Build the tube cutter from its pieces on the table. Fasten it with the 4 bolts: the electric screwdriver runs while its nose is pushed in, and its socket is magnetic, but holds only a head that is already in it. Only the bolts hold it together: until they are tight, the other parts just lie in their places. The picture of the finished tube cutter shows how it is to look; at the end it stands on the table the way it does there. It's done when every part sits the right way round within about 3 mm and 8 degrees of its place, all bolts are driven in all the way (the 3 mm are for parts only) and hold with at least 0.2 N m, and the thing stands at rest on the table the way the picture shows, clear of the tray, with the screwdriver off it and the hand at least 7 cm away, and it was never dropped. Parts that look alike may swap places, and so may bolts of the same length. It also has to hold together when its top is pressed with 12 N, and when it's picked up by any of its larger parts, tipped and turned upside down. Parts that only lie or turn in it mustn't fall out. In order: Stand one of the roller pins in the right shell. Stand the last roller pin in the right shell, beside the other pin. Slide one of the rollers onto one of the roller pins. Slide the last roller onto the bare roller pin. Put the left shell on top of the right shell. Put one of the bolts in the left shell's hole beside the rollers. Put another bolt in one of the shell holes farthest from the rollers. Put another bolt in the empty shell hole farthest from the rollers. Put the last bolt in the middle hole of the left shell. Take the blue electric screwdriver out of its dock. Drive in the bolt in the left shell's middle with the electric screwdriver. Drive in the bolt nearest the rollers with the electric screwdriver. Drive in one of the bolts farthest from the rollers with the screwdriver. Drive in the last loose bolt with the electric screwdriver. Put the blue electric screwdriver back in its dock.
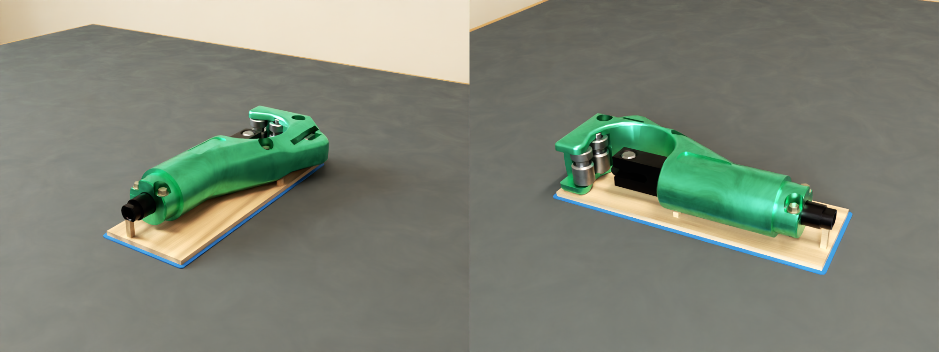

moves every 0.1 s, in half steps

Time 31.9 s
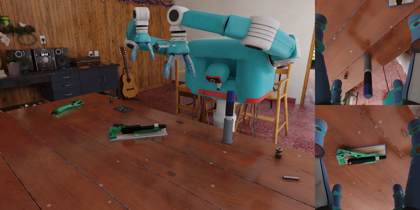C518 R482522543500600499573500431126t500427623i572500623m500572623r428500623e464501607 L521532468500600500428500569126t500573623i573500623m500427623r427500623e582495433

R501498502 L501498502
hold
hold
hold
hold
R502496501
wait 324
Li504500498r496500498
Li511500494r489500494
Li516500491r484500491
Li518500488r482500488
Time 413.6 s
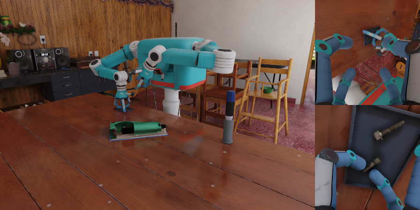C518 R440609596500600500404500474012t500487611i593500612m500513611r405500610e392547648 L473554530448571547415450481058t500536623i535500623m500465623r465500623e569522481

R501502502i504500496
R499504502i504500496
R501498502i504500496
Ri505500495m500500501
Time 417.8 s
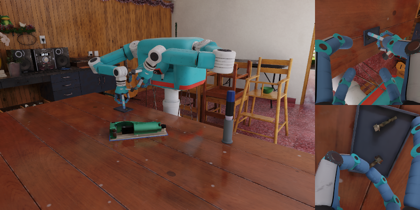C518 R440600595500600500404500473000t500494610i576500622m500506610r416500618e390542647 L473554530448571547415450481058t500536623i535500623m500465623r465500623e569522481

R505440474493490492500
R507452458488484489500
R508464443483478486500
R512468436483476484500
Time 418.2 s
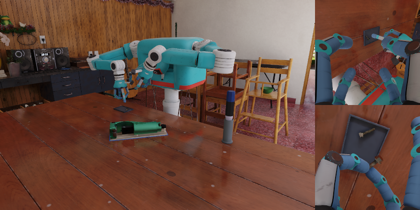C518 R441590586508599492408505461000t500494610i576500622m500506610r416500618e389537644 L473554530448571547415450481058t500536623i535500623m500465623r465500623e569522481

R512470436481476485500
R512472434479476485500
R512474434479476485500
R510472435478478488500
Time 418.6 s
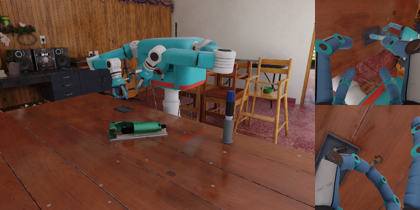C518 R444584571522596481417508444000t500494610i576500622m500506610r416500618e389537639 L473554530448571547415450481058t500536623i535500623m500465623r465500623e569522481

R511474436478478488500
R512476440476478488500
R515480445475480486500
R516488454474486483500
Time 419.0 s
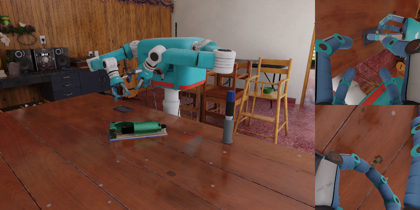C518 R447579557535588469428504430000t500494610i576500622m500506610r416500618e391539635 L473554530448571547415450481058t500536623i535500623m500465623r465500623e569522481

R516496464473490481500 L499500504
R513504473475494480500 L493506512
R511508482480498481500 L485516521
R508508491485500486500 L474530533500498500500
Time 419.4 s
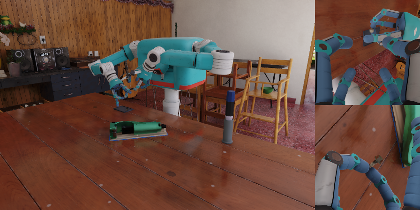C518 R450580550549575456432502426000t500494610i576500622m500506610r416500618e393546638 L471556532448571547415450481058t500536623i535500623m500464623r465500623e566523481

R505504496489500491500 L466542539
L462550540
L460554541
L459550539
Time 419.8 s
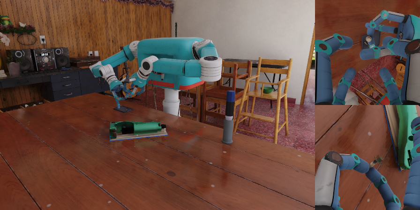C518 R451581549552571453432501426000t500494610i576500622m500506610r416500618e394549640 L462567541447571547415450480058t500536623i536500623m500464623r465500623e555531483

L465542535
L476530526
L488516516
L496504507
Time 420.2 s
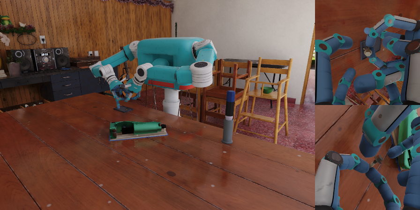C518 R451581550552571453432501426000t500494610i576500622m500506610r416500618e394549640 L457575547447571547415450480058t500536623i536500623m500464623r465500623e548536486

hold
hold
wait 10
L497500503
L491506505
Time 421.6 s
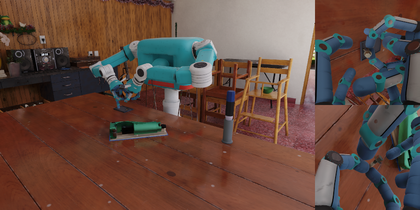C518 R451581550552571453432501426000t500494610i576500622m500506610r416500618e394549640 L456575547447571547416450480058t500536623i536500623m500464623r465500623e547537486

L490508507
L490510509
L494506508
hold
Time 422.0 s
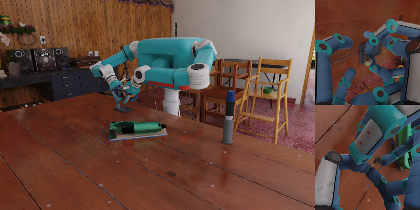C518 R451581550552571453432501426000t500494610i576500622m500506610r416500618e394549640 L454578548447571547415450480058t500536623i536500623m500464623r465500623e545538488

hold
Lt500495500i496500500m500504500r504500500
Li495500500m500505500r505500500
Lt500494500i495500500m500505500r505500500
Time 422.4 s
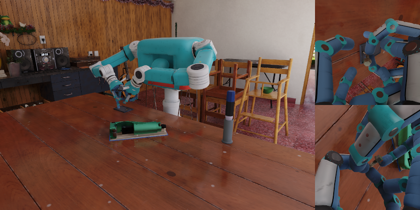C518 R451581550552571453432501426000t500494610i576500622m500506610r416500618e394549640 L454578548447571547415450480050t500532623i532500623m500468623r468500623e545538488

Lt500494500i495500500m500505500r505500500
Lt500494500i495500500m500505500r505500500
Lt500494500i495500500m500505500r505500500
Lt500494500i495500500m500505500r505500500
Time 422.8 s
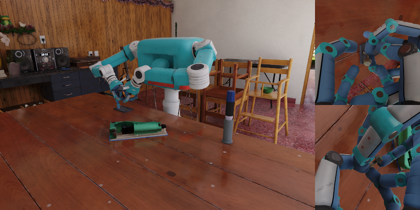C518 R451581550552571453432501426000t500494610i576500622m500506610r416500618e394549640 L454578548447571547415450480037t500524623i527500623m500473623r473500623e545538488

Lt500495500i495500500m500505500r505500500
Lt500495500i495500500m500505500r505500500
Lt500495500i495500500m500505500r505500500
Lt500495500i495500500m500505500r505500500
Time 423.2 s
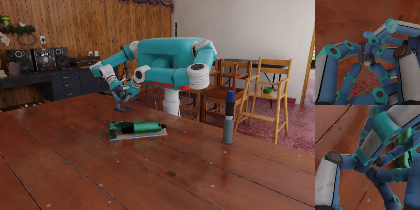C518 R451581550552571453432501426000t500494610i576500622m500506610r416500618e394549640 L454578548447571547416450480025t500518623i521500623m500479623r479500623e545538488

Lt500495500i495500500m500505500r505500500
Lt500495500i495500500m500505500r506500500
Lt500494500i495500500m500505500r506500500
Lt500494500i495500500m500505500r507500500
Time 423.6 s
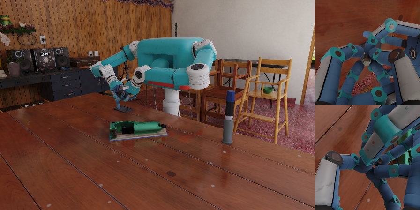C518 R451581550552571453432501426000t500494610i576500622m500506610r416500618e394549640 L454578548447571547416450480015t500512624i516500623m500484623r483500624e545538488

Lt500494500i495500500m500505500r507500499
Lt500494500i494500500m500506500r508500499
Lt500494500i494500500m500506500r508500499
Lt500499499i494500500m500506500r508500499
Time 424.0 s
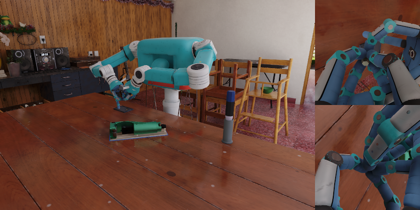C518 R451581550552571453432501426000t500493610i576500622m500506610r416500618e394549640 L454578548447571547416450480004t500507625i511500624m500490624r489500625e545538488

L501500502500500500500i499500499m500501499r508500498
Lt500494497i495500497m500505497r505500497
Lt500491497i493500496m500507496r506500496
Lt500492497
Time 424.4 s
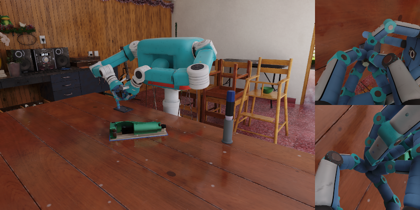C518 R451581550552571453432501426000t500493610i576500622m500506610r416500618e394549640 L454578548447571547416450480002t500506624i509500623m500491624r492500623e545538488

R501496502 Lr506500497
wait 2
L502498501
Rt500504497
Rt500502499m500497498
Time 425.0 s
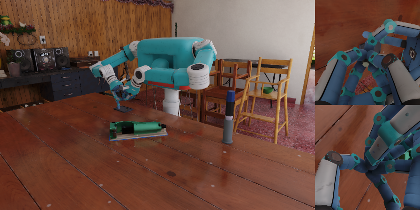C518 R451581550552571453432501426000t500493610i576500622m500506610r416500618e394549640 L454578548447571547416450480002t500506624i509500623m500491624r492500623e545538488

Rt500499500m500501500
Rt500498500m500502500
Rt500497500m500503500
Rt500496500m500505500
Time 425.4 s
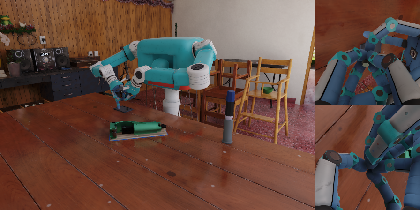C518 R451581550552571453432501426004t500491611i576500622m500508610r416500618e394549641 L454578548447571547416450480001t500506624i508500623m500491624r492500623e545538488

Rt500496500
Rm500504500
Rt500498500m500502500 Li495500498
R499498502t500496500i510500495m500503500r494500496
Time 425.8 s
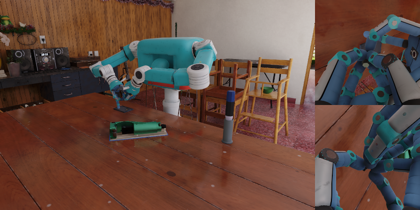C518 R451581550552571453432501426011t500487610i577500622m500512610r416500618e394549641 L454578548447571547416450480001t500506624i508500623m500491624r492500623e545538488

R495498506t500497500i512500493r492500494
R489496512t500499501i510500494m500502501r495500496 Lm499507497
R481494520i510500492r493500494 Lm499507497
R472482527i510500492r493500494 Lm499507497
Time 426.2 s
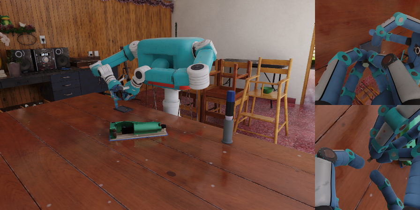C518 R447581553552571453432501427015t500485611i589500615m500514611r411500615e393548644 L454578548447571547416450480001t500506624i508500623m500491624r492500623e545538488

R467468530 Lm499507497
R471466529i506500495 L509490495m499507497
R478470523r495500496 L519480486m499507497
R482472524504500501500 L533480470494500493500m499507497
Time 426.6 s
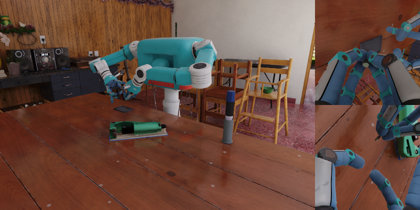C518 R441574558552571453432501427015t500486611i596500609m500514611r407500611e390543651 L457576546448572546415451480001t500506624i508500623m500491624r492500623e547537487

R481476528509504502500 L547488455487500485500m499507496
R486486531514508504500 L555496444482500480500m499507496
R496500530523512506500r499500499 L559504439479500477500m499507496e533452484
R507514529527516507500 L562506436478500475500m499507497
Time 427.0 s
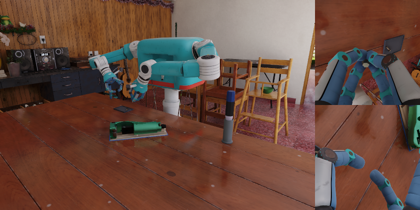C518 R439574565546579459427508432015t500486611i596500609m500514611r404500609e388538654 L469577533460585535408462486001t500506624i508500623m500491624r492500623e555528483

R512526528528518509500 L564506435478500473500i496499498m499507497
R514528527528518509500r499500499 L562506436478500473500i496499498m499507497
R516530525528518509500t500501500m500499500 L560506434478500475500i496499498m499507496
R517530524528518511500 L561508436478500475500i496499498m499507496
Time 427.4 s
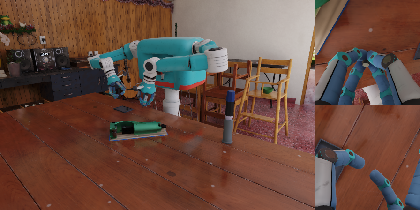C518 R442581571536589472417516446015t500486611i596500609m500514611r405500610e388537650 L483579518477595520403479491001t500506624i508500623m500491624r492500623e562520481

R516530525527520513500 L563510438478500475500i496499498m498507496
R516530525527520513500r498500498 L562508440478502475500i496499498m498507497
R516530525527520513500 L558506441478500475500i496499498m498507497
R516530525525522514500 L548512450482500480500i496499498m498507497
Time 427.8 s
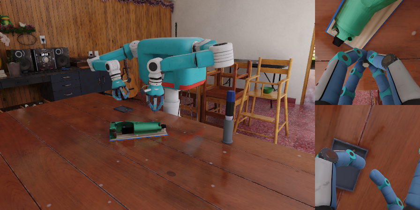C518 R445589577523596486409517463014t500486611i596500609m500513611r405500610e389539643 L497582504495600504400496494001t500506624i508500623m500491624r492500623e567516481

R516530525523522514500 L534522465488500487500i496499498m498507496
R514530525521520515500 L518526482493500492500i496499498m498507496
R513528523521520515500t500501500m500499500r499500499 L507528496i496499498m498507496e496506499
R511520517516516512500r498500498 L502518501i496499498m498507497
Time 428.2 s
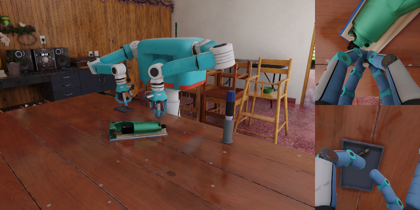C518 R447596582512599499403511480013t500487611i596500609m500513611r405500610e392543636 L500588500501600500400501494001t500506624i508500623m500491623r492500623e567517481

R509512510510510507500 Li496499498m498507497
R506504505506506505500 L501496502i496499498m498507497
R501500504 Li496499498m498507496
R501498502 Li496499498m498507496
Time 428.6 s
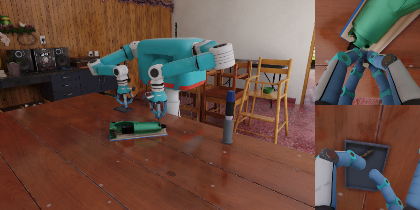C518 R448598583509600503402509484012t500487611i596500609m500513611r405500610e393544633 L500588500500600500400500494001t500506624i508500623m500491623r492500623e567517481

Li496499498m498507496
Li496499498m498507497
Li496499498m498507497
Li496499498m498507496
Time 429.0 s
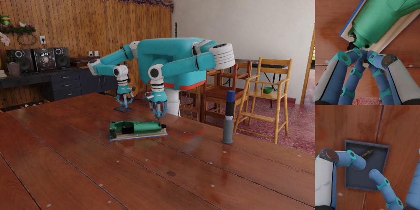C518 R448598583509600502402509484012t500487611i596500609m500513611r405500610e393544633 L500588500500600500400500494001t500506624i508500623m500491624r492500623e567517481

Li497498498m498507496
Li497498498m498507496
Li497498499m498507497
Li496498499m498507497
